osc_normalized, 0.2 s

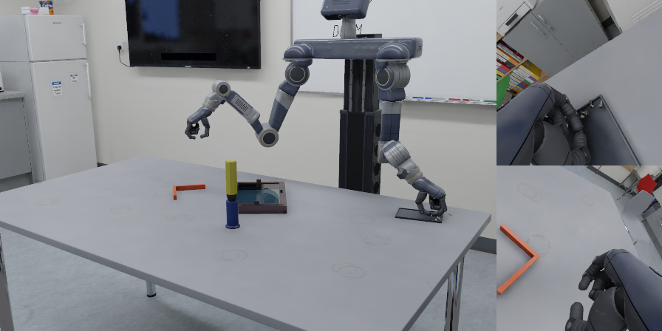R 422 -489 188, 0 0 -100, 82 -57 -1, 8, tips 17 30 107, 18 63 108, 7 43 74, -10 40 66, -21 39 60. L 317 461 0, -1 6 -100, 22 -97 -6, 0, tips 17 -36 106, 20 -52 106, 6 -43 69, -10 -41 61, -22 -40 55. Base. Camera 1988 941 602, -78 -58 -24, -59 80 -2

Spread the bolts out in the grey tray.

[0.000, 0.000, 0.000, 0.000, 0.000, 0.000, 0.83, 0.000, 0.000, 0.000, 0.000, 0.000, 0.000, 0.000, 0.000, 0.000, 0.000, 0.000, 0.000, 0.000, 0.000, 0.000, 0.014, -0.085, 0.000, 0.000, 0.000, 0.000, 1.00, 0.000, 0.000, 0.000, 0.000, 0.000, 0.000, 0.000, 0.000, 0.000, 0.000, 0.000, 0.000, 0.000, 0.000, 0.000, 0.000, 0.000, 0.000]
